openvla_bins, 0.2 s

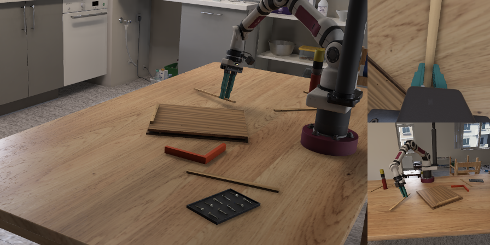R 155 -100 1968, -23 96 14, 78 10 62, 15. Camera 567, 6 -94 -32

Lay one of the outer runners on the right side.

142 136 105 101 107 154 0
